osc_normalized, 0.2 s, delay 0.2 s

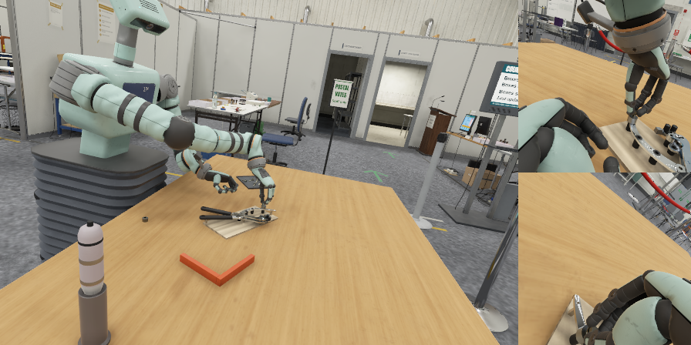R 612 -14 52, 0 0 -100, 77 -64 0, 2, tips 13 30 105, 20 45 105, 5 45 104. L 487 -16 53, 61 -61 -50, -70 -71 0, 5, tips 15 -27 90, 15 -52 91, 5 -37 62. Base. Camera 739 -945 449, -16 94 -30, 97 21 14

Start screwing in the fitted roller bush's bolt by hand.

[0.000, 0.000, 0.000, 0.000, 0.000, 0.000, 0.76, 0.000, -0.023, 0.001, 0.001, 0.020, 0.000, 0.000, 0.019, 0.001, 0.000, 0.000, 0.000, 0.000, 0.000, 0.000, 0.88, 0.000, 0.000, 0.000, 0.000, 0.000, 0.000, 0.000, 0.000, 0.000, 0.000, 0.000, 0.000]
